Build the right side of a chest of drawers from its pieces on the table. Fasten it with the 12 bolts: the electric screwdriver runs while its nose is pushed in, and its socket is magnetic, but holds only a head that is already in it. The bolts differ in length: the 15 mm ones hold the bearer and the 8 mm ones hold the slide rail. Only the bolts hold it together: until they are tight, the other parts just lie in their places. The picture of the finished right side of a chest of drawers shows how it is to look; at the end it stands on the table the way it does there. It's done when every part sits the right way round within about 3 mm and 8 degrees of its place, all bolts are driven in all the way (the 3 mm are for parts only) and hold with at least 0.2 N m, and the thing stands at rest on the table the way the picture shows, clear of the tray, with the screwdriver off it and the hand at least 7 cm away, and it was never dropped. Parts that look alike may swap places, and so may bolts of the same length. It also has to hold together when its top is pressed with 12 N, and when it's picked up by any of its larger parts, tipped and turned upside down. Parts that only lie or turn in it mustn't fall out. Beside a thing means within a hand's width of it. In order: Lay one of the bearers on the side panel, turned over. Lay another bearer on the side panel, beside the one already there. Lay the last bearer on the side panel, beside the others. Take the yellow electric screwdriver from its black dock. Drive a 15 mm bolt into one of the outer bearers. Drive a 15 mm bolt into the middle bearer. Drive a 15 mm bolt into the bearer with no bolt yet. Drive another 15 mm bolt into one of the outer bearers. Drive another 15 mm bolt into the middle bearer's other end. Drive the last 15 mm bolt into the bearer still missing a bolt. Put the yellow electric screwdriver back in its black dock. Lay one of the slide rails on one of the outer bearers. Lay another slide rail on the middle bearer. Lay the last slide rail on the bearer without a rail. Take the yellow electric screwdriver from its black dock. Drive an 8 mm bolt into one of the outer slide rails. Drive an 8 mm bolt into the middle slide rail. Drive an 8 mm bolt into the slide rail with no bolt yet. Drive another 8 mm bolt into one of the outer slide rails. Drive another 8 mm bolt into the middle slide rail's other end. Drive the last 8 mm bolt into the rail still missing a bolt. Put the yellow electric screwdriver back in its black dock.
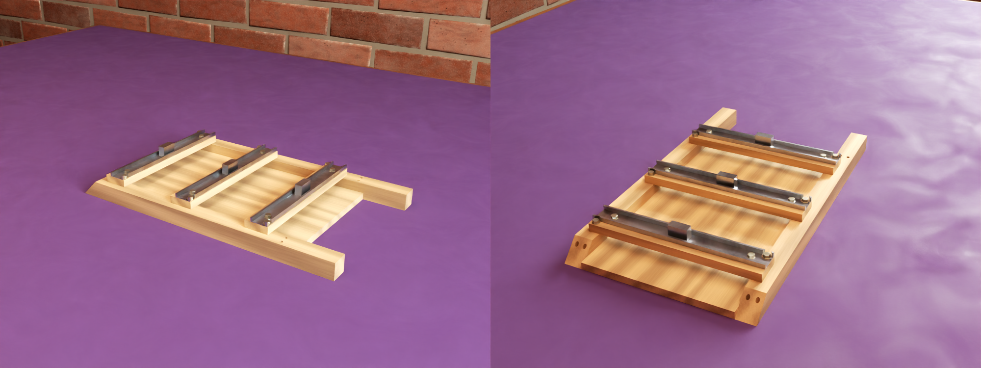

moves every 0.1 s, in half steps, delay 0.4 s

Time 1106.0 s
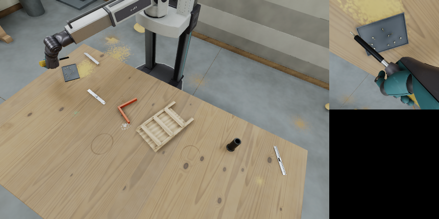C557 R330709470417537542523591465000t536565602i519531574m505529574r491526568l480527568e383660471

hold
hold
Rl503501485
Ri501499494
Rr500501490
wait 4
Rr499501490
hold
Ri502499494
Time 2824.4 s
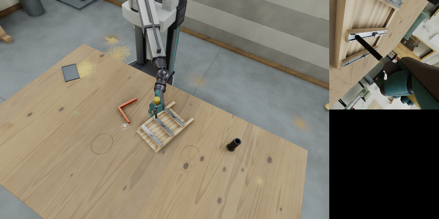C557 R496699373427514433568523431000t536564603i519532573m505529574r492526568l480528567e508675448

hold
hold
Ri501498494r500501492
hold
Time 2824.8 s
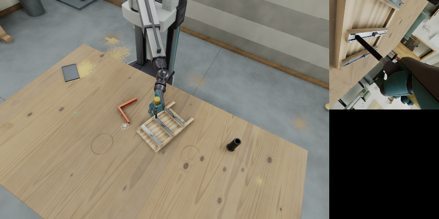C557 R496699373427514433568523431000t536564603i519532573m505529574r491526568l480528567e508675448

hold
hold
hold
Ri501499493
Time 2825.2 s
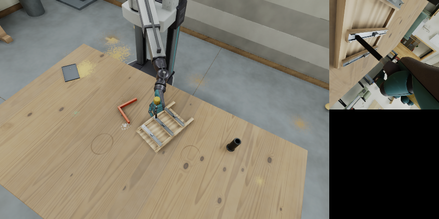C557 R496699373427514433568523431000t536564603i519531574m505529574r492526568l480528567e508675448

hold
hold
Rl501501486
hold
